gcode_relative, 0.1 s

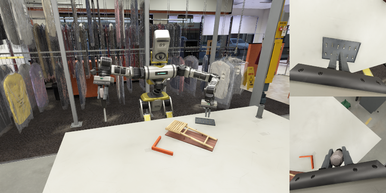R 523 -511 316, 32 -20 -93, -55 -83 -1, 27. L 460 258 64, 0 0 -100, -58 -81 0, 8. Base. Camera 1436 -471 630, -92 22 -34, 24 97 -2

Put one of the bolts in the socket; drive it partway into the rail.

T1 G91 G1 X0.0 Y0.0 Z0.0 A0.0 B0.0 C0.0 S0.3
T2 G91 G1 X0.0 Y-0.3 Z-0.4 A0.0 B0.0 C0.0 S9.2
